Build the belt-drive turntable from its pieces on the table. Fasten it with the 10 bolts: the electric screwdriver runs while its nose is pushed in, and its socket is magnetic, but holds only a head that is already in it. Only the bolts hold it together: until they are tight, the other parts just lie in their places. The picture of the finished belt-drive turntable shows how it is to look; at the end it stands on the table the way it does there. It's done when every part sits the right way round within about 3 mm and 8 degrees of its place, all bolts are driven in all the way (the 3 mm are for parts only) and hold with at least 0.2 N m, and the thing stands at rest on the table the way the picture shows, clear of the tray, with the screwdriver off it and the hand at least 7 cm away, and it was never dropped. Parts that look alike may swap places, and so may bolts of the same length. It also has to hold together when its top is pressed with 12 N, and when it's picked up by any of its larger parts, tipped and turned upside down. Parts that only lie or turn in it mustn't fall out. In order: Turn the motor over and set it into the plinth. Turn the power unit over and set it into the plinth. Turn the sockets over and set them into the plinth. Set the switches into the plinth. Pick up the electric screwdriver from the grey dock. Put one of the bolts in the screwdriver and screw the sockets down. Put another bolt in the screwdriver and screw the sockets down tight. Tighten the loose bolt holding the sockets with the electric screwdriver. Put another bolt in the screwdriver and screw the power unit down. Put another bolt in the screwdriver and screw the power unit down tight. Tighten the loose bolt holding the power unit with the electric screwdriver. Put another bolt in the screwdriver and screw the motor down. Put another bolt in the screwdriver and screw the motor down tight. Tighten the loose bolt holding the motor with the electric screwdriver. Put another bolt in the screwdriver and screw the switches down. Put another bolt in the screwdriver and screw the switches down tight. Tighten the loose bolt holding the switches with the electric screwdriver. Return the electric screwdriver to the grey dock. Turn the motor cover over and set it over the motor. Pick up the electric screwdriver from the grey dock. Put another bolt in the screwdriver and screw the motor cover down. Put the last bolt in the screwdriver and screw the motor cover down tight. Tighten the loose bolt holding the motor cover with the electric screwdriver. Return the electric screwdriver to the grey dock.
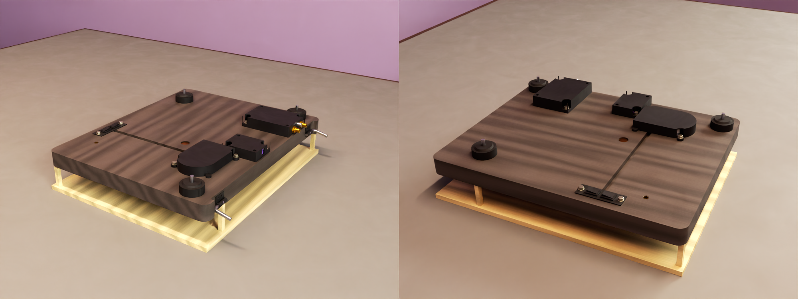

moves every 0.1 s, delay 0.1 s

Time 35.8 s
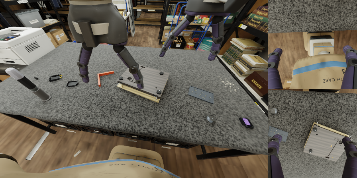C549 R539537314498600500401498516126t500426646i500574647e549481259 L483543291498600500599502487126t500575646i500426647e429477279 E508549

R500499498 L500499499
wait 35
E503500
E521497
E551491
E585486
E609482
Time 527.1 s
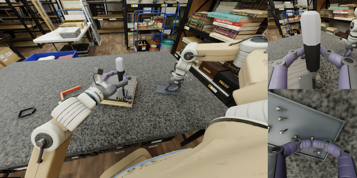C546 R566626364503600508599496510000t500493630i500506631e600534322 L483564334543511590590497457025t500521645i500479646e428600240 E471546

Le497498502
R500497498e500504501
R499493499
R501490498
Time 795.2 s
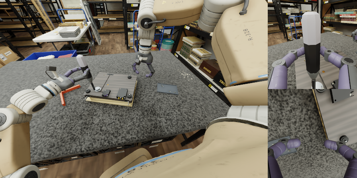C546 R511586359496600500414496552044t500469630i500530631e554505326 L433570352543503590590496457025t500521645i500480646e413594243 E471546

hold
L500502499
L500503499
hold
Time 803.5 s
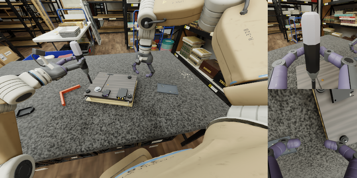C546 R512586359496600500414496552044t500469630i500530631e554505326 L434554351543504590590496457025t500521645i500479647e410586248 E471546

hold
hold
B500498497
B498491487
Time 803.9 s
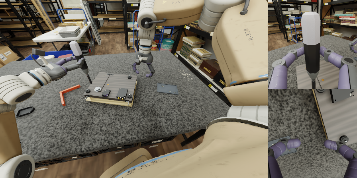C546 R512586359496600500414496552044t500469630i500530631e555505326 L433555351543504590590496457025t500521645i500479647e410586248 E471546

B495479470
B493468455
B491461444
L502497500 B489456437
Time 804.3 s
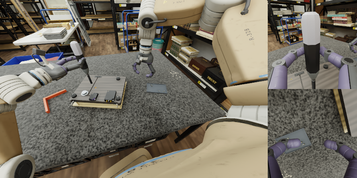C546 R512586359496600500414497552044t500469630i500530631e556505327 L434555351543504590590496457025t500521645i500479647e411586249 E471546

B489455436
B490460441
B491466450
B494475465
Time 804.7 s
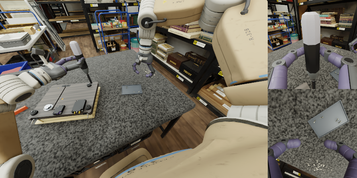C546 R511587359495600500414496552044t500469630i500530631e550505326 L433554351543504590590496457025t500521645i500479647e407586246 E471546

B497487482
hold
hold
hold
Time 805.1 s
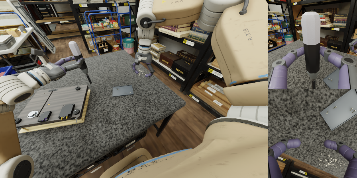C546 R511586359496600500414496552044t500469630i500530631e554505326 L433554351543504590590496457025t500521645i500479646e409586248 E471546

hold
hold
L500498498
hold
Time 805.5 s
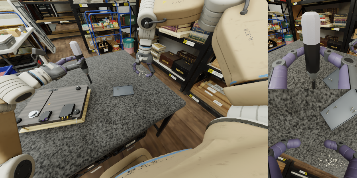C546 R512586359496600500414496552044t500469630i500530631e554505326 L433554351543504590590496457025t500521645i500479646e410586248 E471546

hold
hold
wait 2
E504499
E523494
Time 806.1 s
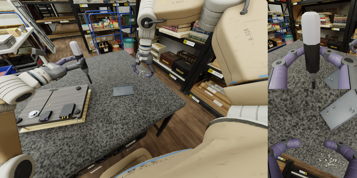C546 R512586359496600500414496552044t500469630i500530631e555505326 L433554351543504590590496457025t500521645i500479646e410586248 E471546

E553486
Li500545471 E579479
E587477
E573481
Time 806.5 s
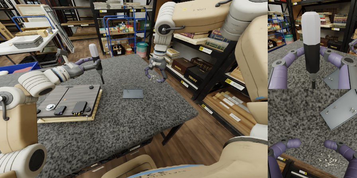C543 R535587354496600501425496566044t500469630i500530631e571506314 L456555360559504581581496441025t500521645i500479646e415587263 E481543

Li500545472
hold
hold
hold
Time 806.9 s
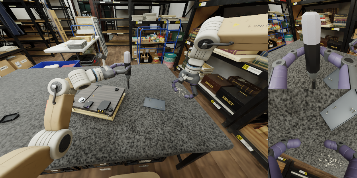C540 R564589340496600502444496583044t500469630i500530631e589507292 L489557365577504564564496423025t500521645i500479646e425589281 E495539

hold
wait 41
R500499498500499500500t500507500i500495500
R504501496500494498500t500514500i500487500
R509503493501488495500
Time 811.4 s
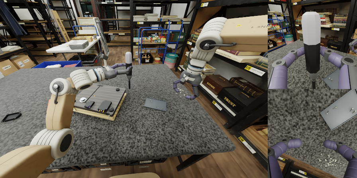C539 R565589339496600502443497582038t500473630i500528631e590507291 L490557365577504563564496423025t500521645i500479646e426589282 E496539

R516506489502479491500t500508499i500487499
R522509485502470488500t500505499i500494499
R528512482504463486500t500505500i500494500
R530514481506460485500t500496500i500496499
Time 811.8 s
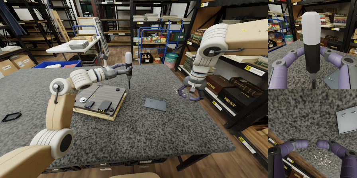C539 R574593335510599506417505555013t500485630i500515631e592506289 L490557365577504563563496423025t500521645i500479646e426589282 E496539

R523514483506458488500t500502497i500487494
R513513489505457493500t500510493i500479487e528511489
R497511498501456498500t500514492i500479486e526520495
R483510505496456502500t500509496i500490494e517525503
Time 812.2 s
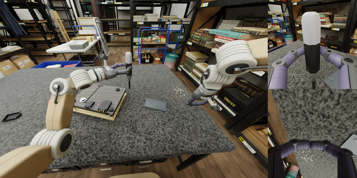C539 R583600331514596523402516494000t500489626i500502625e604507283 L490557366577504563563496423025t500521645i500479646e425589282 E496539

R475509510493455503500t500499503i500509505
R472509511492455503500t500498504e494515513
R470508512491454501500
R471508511491455500500
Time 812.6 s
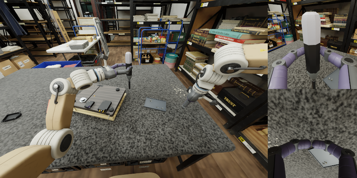C539 R572604336496599515427508432003t500489629i500509629e608515285 L490557366577504563564496423025t500521645i500479646e425589282 E496539

R470509512491454499500e464510526
R469509513492454498500
R468509512493454496500
R468509511494454494500e436512522
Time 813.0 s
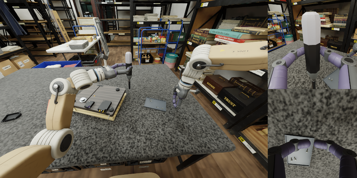C539 R558609342494600497488497401006t500488630i500511630e592518296 L490557365577504563564496423025t500521645i500479646e425589282 E496539

R470510510495457493500
R472511509495460494500e433521511
R482513505498474496500
R492517501500488498500
